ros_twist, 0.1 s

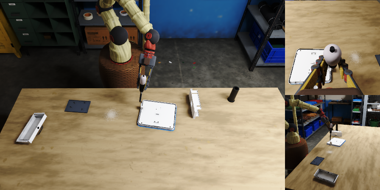R 491 167 975, 58 -19 -79, -16 -98 12, 29. Base. Camera 1373 171 1893, -66 0 -75, 0 100 0

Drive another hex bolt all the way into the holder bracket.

twist: {linear: {x: -0.011, y: 0.021, z: -0.072}, angular: {x: 0.20, y: -0.08, z: -0.22}}
gripper: {position: 0.000}
cmd_vel: {linear: {x: 0.000, y: 0.000}, angular: {z: 0.00}}
